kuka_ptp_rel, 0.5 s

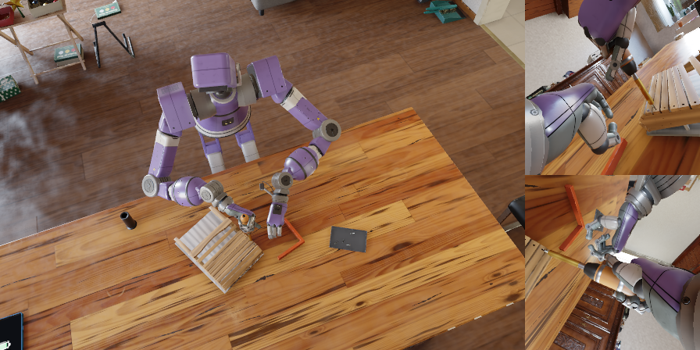R joints 56 36 -37 121 20 -50 -50, 582 -92 977, 92 -17 -36, 17 99 -4, 0, tips 66 96 79, 21 31 75, 5 28 62, -11 27 54. L joints 74 38 -73 109 5 -43 59, 556 7 866, 39 -23 -89, -77 44 -46, 3, tips 17 -34 107, 18 -60 107, 6 -43 74, -10 -40 66. Torso joints 419. Base. Camera 1222 -160 2397, -52 12 -84, 34 94 -7

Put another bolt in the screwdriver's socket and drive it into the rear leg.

R: PTP_REL {A1 -0.73, A2 0.04, A3 -0.11, A4 -0.40, A5 -0.53, A6 0.94, A7 -0.04}
